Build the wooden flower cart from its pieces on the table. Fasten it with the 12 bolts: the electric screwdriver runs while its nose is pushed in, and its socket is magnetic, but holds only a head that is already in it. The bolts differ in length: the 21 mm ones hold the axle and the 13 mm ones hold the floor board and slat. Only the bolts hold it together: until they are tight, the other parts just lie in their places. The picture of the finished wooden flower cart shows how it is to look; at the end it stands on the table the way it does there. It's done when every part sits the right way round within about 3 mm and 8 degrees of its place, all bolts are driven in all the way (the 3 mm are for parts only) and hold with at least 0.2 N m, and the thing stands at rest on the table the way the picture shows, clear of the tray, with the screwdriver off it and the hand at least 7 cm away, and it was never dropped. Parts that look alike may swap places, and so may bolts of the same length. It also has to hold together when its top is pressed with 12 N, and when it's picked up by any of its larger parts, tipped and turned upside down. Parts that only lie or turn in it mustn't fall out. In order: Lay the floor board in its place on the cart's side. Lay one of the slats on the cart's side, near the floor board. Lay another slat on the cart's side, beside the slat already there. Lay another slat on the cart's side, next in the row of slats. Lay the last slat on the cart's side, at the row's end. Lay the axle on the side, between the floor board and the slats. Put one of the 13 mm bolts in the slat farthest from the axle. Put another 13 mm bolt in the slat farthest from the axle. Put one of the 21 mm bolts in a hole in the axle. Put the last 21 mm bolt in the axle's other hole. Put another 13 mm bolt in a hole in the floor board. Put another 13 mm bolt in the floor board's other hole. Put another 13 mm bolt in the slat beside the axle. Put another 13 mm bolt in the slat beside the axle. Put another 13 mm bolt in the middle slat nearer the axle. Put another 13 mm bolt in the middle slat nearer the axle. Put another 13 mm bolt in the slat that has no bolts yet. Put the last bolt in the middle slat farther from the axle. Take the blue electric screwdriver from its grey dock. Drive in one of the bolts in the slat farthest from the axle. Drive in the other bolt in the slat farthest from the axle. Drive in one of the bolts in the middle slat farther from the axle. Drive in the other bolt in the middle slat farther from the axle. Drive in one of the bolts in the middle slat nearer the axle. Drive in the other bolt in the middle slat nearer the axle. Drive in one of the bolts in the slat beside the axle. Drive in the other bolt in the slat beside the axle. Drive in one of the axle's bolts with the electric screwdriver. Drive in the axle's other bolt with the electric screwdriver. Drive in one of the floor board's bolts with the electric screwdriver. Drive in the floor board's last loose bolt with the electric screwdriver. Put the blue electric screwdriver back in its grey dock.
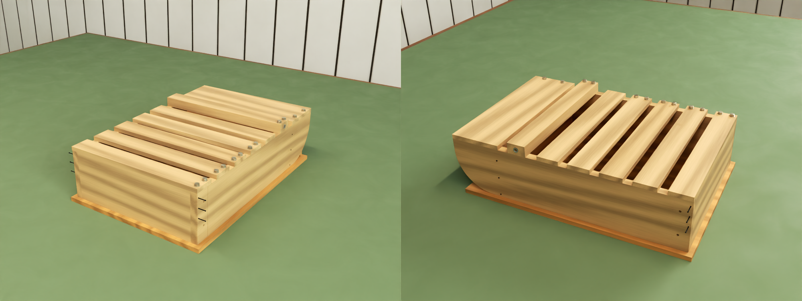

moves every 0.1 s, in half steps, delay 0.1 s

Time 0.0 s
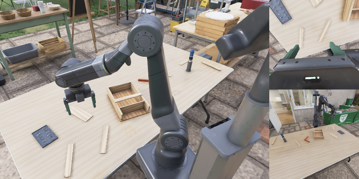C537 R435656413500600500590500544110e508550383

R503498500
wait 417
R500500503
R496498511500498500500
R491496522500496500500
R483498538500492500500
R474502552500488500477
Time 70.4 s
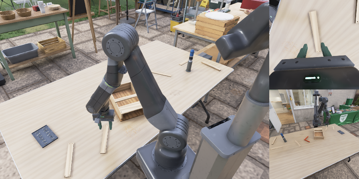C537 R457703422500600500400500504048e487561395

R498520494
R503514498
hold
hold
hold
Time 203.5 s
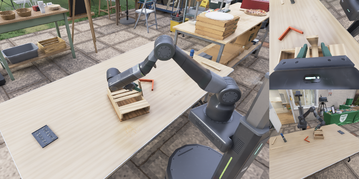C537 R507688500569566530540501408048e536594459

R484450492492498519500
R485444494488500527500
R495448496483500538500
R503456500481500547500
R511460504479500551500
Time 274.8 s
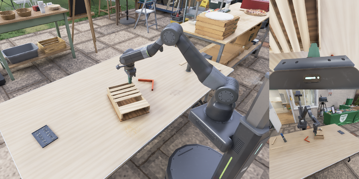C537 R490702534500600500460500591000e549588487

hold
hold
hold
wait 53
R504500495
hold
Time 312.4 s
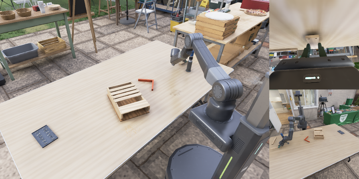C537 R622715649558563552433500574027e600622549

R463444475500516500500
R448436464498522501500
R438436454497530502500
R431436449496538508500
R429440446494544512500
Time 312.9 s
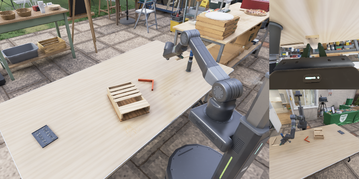C537 R608700639566566537452500587027e589614542

R425442444493548518500
R420446440492552523500
R417448437493554528500
R415450437495556529500
R415454437497556530500
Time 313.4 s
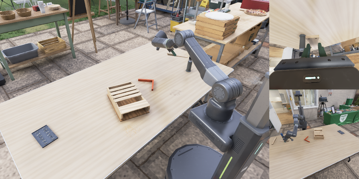C537 R587686624559581503496499600027e580614538

R419458439502556529500
R420460438506556531500
R418462434509556531500
R418466434512556529500
R416468436513556528500
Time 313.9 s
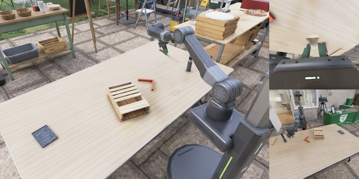C537 R565676607531594485545500589027e578603531

R416470436517556525500
R414472432518556524500
R414476430521556522500
R423480428524556519500
R431484429526554518500
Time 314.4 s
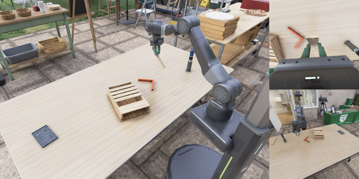C537 R542670589505600494583500555027e578581513

R439484429526554515500
R442488426528554511500
R446492423529554508500
R451492419529554505500
R456492418530556503500
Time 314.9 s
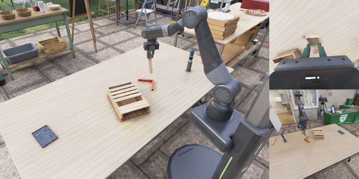C537 R528667571497599517599500513027e578569496

R462494416529556498500
R468496414529554495500
R471496412530554493500
R473494408528554491500
R480492404526556488500
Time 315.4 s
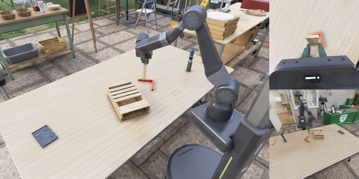C537 R518666545518589542591500459027e570565475

R490492400524556485500
R496492395524556482500
R501492392522556479500
R504496396519552478500
R503504408514546479500
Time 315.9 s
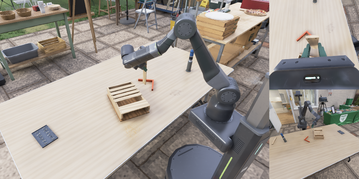C537 R516664520550575543564501423027e559570465

R499518423510540483500
R496536438505532486500
R490552457503520490500
R486564475
R485564484
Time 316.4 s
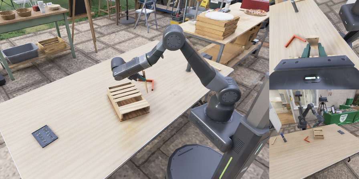C537 R514675503570564532541501409027e544584460

R486558488498502501500
R487546492
R489536496
R495524496
R499514498
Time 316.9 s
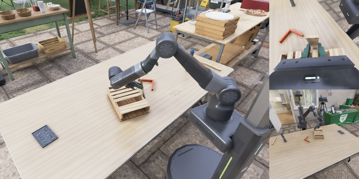C537 R510687501570564531540500408027e538592459

R500506500
hold
R502498499
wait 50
R500500500
R497502500
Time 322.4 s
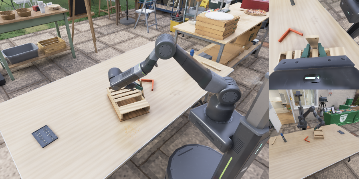C537 R510688501570565531540500408027e537593460

R497504500499500498500
R497506500
R497508500
R499508498
R502506499
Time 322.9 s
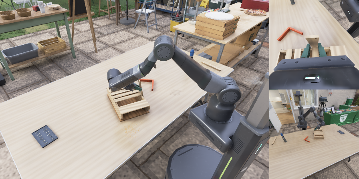C537 R509690501570564530540499408027e536595460

R502504499
R503498500
hold
hold
hold
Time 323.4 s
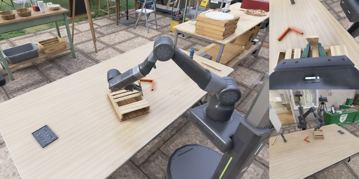C537 R509690501570564530540499408027e535596460

hold
hold
hold
R502498499501500502521
hold
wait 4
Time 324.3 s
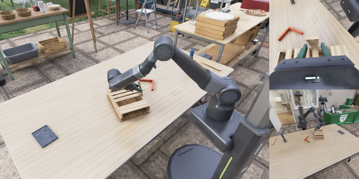C537 R509690501570564531540500408048e536595460

R502496499
R498492497
R494484495
R488474491500500503500
R484464489496500508500
R480454490492500516500
